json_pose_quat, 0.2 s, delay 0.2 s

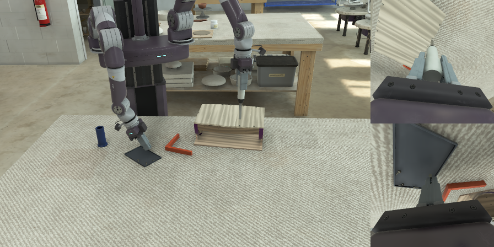R 398 -61 41, 12 40 -91, -90 42 7, 2. L 472 349 308, 0 -1 -100, 100 -5 0, 34. Base. Camera 1728 -164 841, -87 18 -46, 23 97 -4
{"right": {"position": [0.398, -0.061, 0.041], "rotation": [0.162, -0.518, 0.828, 0.142], "gripper": 0.002}, "left": {"position": [0.472, 0.349, 0.308], "rotation": [0.001, 0.724, 0.690, -0.003], "gripper": 0.034}, "base": [0.000, 0.000, 0.000]}

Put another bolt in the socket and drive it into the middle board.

{"right": {"position": [0.394, -0.049, 0.076], "rotation": [0.135, -0.176, 0.940, 0.258], "gripper": 0.003}, "left": {"position": [0.472, 0.349, 0.309], "gripper": 0.024}}
